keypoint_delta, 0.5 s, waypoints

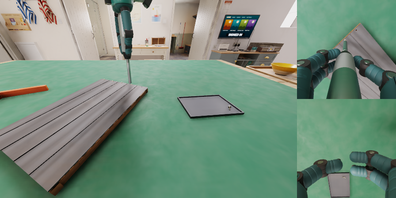R 402 16 221, 0 100 0, 12 0 -99, 10, tips 0 -14 130, 12 13 131, -12 13 131. L -67 37 343, 0 100 -1, 35 -1 -94, 19, tips 0 18 145, 12 -18 146, -12 -19 146. Base. Camera 178, 0 54 84, 100 0 0

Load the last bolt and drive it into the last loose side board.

R500500500499500504500500495t500499500i500499500m500500500 L503504501495501513505501486t500473487i500524489m500523490 B500500500
